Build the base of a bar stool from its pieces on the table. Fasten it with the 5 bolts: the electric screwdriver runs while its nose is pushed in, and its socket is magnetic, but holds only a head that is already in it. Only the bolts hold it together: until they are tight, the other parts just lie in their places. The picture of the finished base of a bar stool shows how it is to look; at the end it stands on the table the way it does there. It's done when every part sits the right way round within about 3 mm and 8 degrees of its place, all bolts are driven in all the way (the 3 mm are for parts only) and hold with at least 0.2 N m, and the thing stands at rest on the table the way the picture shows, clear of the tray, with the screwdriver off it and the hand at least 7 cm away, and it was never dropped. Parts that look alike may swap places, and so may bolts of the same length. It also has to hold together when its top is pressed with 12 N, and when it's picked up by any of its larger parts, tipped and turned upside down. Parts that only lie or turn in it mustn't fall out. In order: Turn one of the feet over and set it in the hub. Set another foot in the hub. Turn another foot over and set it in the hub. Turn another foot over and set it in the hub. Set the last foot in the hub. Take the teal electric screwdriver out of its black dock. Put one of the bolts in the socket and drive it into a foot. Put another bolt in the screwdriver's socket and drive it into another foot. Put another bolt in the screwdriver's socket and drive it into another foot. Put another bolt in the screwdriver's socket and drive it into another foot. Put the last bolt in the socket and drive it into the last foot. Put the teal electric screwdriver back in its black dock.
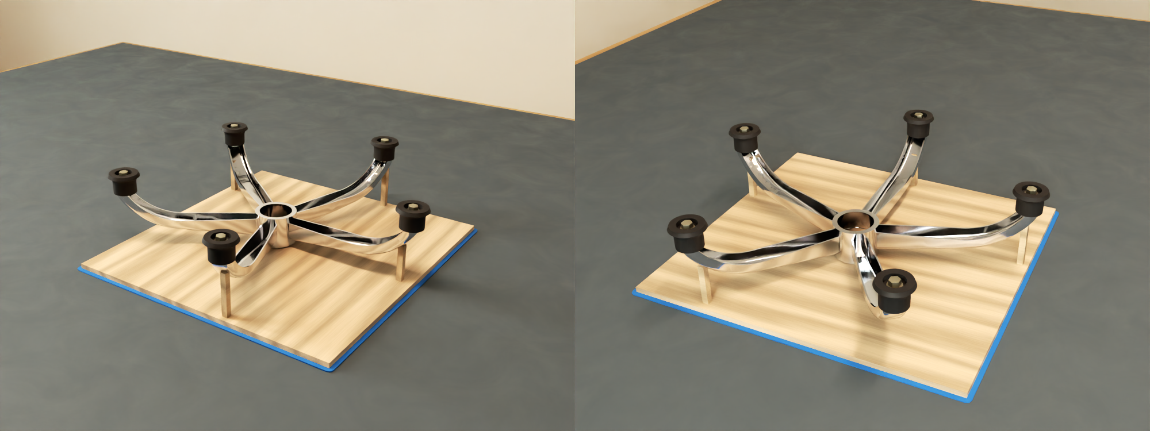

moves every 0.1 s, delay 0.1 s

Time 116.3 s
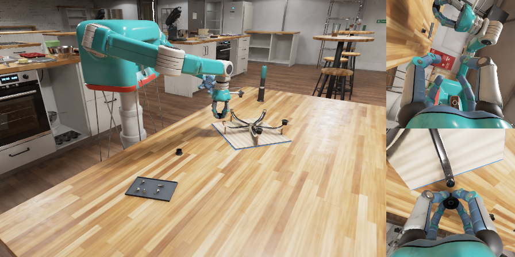C524 R529601515500600500426500432017t500488622i513500623m500519622r483500623e478532466 L515579566478500403590463479050t500532623i532500623m500469623r468500623e481570673

R502500501i487504493m502482491r517505491
R503501501i487504493m502482491r517505491
R504501501i487504493m502482491r517505491
R504501500t500507497i487504493m502482491r517505491
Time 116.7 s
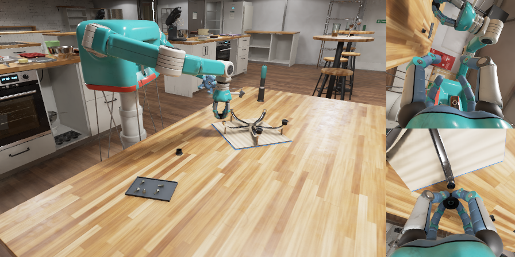C524 R530602515500600500426500432017t500488622i513500623m500519623r483500623e478532467 L515579566478500403590463479050t500532623i532500623m500469623r468500623e481570673

R503501500i487504493m502482491r517505491
R503501500i487504493m502482491r517505491
R504501501i487504493m502482491r517505491
R505501500i487504493m502482491r517506491
